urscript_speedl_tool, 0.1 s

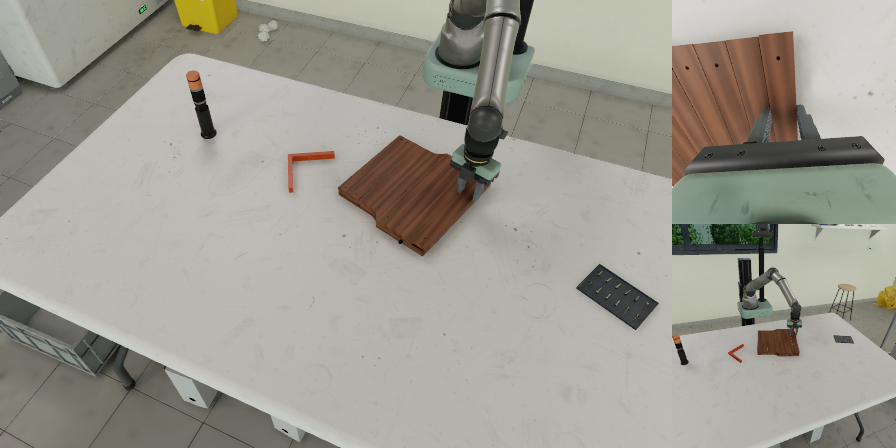R 308 1046 958, 0 100 0, 74 0 -67, 35. Base. Camera 1849, -2 77 63, 100 3 0

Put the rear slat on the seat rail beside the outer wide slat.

speedl(in_tool([-0.001, 0.001, 0.000, 0.06, 0.08, 0.00]), a=5)
rq_move(141)
set_base([0.000, 0.000, 0.00])
